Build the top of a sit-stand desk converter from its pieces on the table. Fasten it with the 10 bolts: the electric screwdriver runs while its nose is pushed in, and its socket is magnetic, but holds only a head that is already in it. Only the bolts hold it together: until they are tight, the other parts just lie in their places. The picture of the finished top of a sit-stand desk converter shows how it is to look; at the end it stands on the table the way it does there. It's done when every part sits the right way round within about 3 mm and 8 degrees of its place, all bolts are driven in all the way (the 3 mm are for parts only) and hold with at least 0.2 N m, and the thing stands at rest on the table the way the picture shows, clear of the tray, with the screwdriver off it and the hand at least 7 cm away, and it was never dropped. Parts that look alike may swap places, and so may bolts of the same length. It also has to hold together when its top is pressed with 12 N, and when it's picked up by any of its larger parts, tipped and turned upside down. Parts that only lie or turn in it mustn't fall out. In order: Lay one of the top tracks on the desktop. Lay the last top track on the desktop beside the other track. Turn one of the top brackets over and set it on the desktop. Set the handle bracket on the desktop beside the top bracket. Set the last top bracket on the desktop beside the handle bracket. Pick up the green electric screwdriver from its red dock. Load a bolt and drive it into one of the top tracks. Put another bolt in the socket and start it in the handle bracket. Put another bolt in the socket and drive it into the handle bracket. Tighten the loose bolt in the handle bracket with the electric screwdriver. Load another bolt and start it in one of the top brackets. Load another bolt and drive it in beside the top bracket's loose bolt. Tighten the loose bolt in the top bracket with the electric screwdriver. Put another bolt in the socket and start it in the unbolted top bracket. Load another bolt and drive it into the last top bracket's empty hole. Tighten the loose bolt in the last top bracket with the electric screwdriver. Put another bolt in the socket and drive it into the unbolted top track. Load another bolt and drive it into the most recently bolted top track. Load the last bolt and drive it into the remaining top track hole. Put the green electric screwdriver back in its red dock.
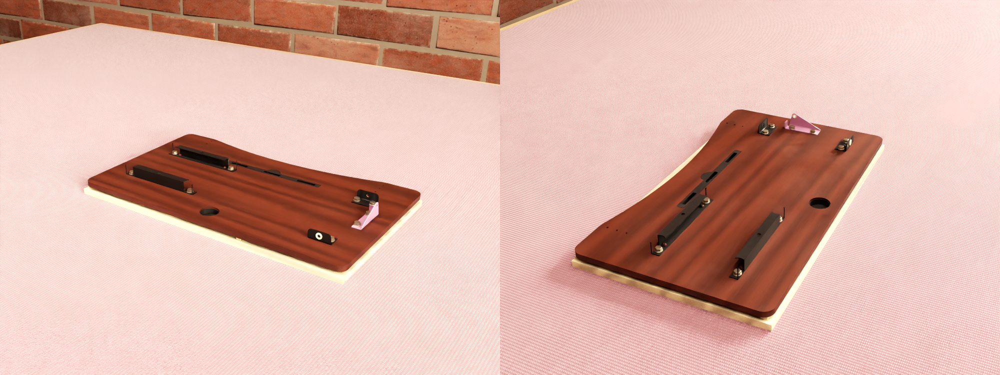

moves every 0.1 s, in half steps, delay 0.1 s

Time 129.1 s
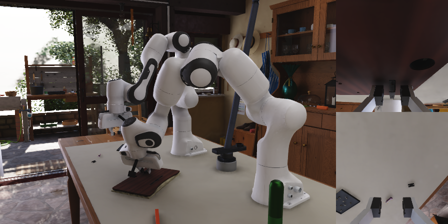C508 R429582630500600499431499428029e509457673 L471616580519590540409500542022e529493505

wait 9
L501488502
L501472502
L498464501
L499468498
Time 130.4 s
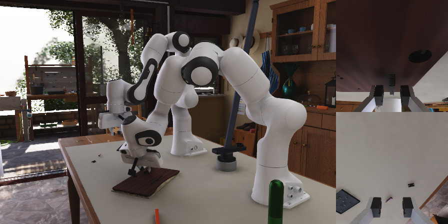C508 R429582630500600499431499428029e509457673 L471612580518590540409500542022e532490505

L499478498
L500490500
hold
hold
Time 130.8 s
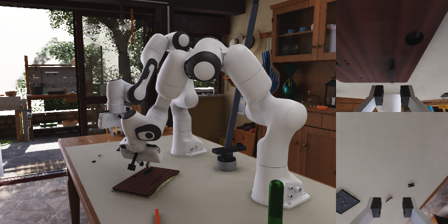C508 R429582630500600499431499428029e509457673 L471608580518590540409500542022e533488505

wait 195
L499498498
L498484487500502500500
L496466469498506501503
L498468439498514504500
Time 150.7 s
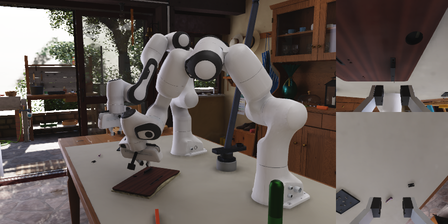C508 R429582630500600499431499428029e509457673 L471605577519590539410500544022e535485504

L505484413498524504500
L510498395495530503500
L512502394494532502500
L513502393494530502500e523490466
